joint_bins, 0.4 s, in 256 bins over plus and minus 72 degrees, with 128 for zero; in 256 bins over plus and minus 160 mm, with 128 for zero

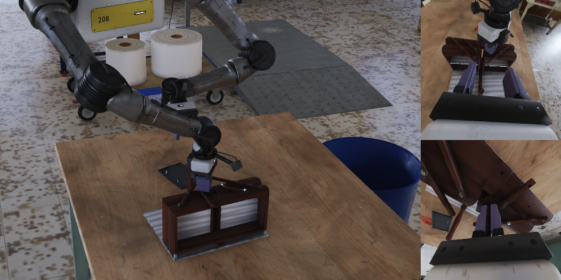R joints 66 4 -113 72 72 -61 -141, 468 37 180, 0 0 -100, 63 -77 0, 5. L joints 30 39 -103 125 -49 -80 -85, 310 84 274, 90 -26 -36, -27 -96 0, 54. Torso joints 584. Base. Camera 1778 -906 1174, -71 52 -46, 58 81 2

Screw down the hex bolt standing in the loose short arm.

122 130 139 128 120 121 216 0 128 128 128 128 128 128 128 146 128 128 128 128
